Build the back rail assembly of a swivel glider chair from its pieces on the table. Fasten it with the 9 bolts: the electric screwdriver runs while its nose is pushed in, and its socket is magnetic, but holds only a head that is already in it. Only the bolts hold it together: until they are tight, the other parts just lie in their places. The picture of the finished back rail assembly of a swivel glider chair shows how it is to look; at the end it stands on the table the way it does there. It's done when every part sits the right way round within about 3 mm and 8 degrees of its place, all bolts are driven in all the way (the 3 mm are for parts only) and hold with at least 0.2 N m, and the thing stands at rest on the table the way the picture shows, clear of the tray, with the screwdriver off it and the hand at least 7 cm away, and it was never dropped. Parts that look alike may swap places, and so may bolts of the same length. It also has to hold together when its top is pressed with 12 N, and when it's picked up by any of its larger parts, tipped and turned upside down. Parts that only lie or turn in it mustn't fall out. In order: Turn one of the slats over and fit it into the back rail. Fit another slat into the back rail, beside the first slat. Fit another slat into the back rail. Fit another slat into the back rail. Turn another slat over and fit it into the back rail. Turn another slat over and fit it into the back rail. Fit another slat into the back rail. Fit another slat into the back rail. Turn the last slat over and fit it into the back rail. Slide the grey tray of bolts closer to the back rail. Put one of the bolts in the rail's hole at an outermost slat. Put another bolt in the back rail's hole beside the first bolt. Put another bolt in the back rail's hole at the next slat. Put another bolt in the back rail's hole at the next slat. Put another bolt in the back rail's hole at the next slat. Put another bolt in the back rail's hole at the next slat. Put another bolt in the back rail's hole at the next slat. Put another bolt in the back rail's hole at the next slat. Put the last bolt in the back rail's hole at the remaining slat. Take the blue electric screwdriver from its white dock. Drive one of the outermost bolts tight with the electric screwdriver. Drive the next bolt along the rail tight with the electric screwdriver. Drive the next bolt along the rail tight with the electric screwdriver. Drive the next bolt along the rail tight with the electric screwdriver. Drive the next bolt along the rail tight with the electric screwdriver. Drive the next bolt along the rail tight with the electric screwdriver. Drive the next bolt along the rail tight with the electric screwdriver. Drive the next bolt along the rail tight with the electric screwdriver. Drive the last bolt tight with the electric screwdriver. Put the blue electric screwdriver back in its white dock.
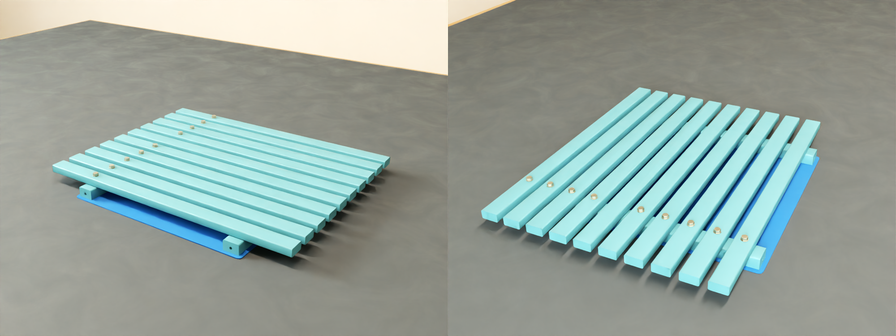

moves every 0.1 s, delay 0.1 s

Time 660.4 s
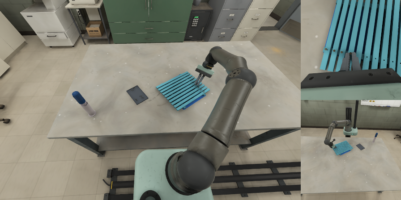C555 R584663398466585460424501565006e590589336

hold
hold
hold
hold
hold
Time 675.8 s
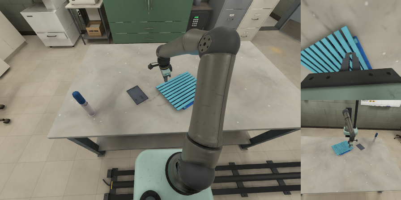C555 R530655401515599502480501598006e548549328

R549500508496497518500e558519497
R549499507496497518500
R549500507495496518500
R548501507495496518500
R548502507495497518500
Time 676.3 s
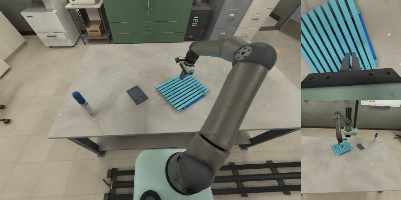C555 R557655405482598494473501596006e578560327

R542508506495497516500
R533514505496497512500
R519517503497498507500
R507515501
R500510500
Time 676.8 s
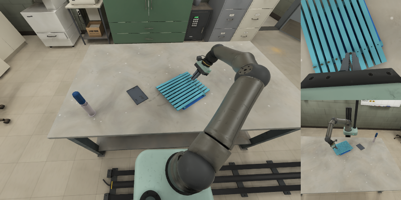C555 R577660408458589485467501595006e592581331

hold
hold
hold
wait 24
R500501500
R500502500
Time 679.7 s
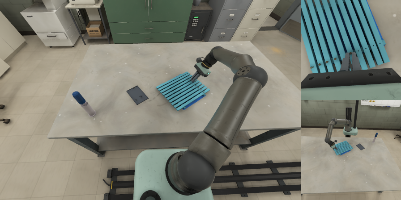C555 R577662408458589484467501594006e592583331

R500504500
R500504500
hold
R500501500
hold
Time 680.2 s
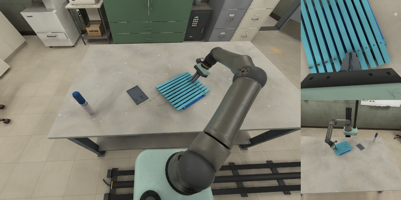C555 R578664408458589484467501594006e592583332

hold
hold
hold
hold
hold
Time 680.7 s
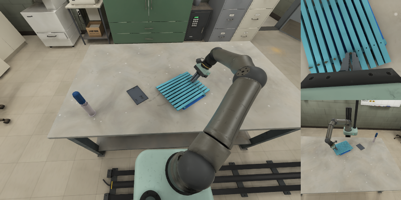C555 R578664408458589484467501594006e592583332

hold
hold
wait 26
R500501500
R501502500
hold
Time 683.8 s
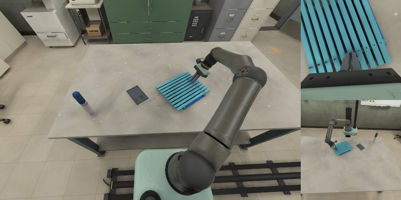C555 R578664408458589484467501594006e592583332

hold
hold
hold
hold
hold
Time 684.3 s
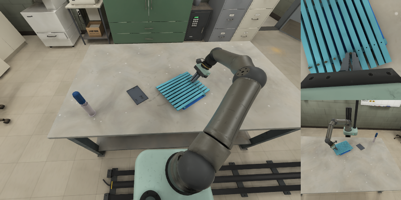C555 R578664408458589484467501594006e592584332

hold
hold
hold
R500500501500500500515
R500500501500500500507
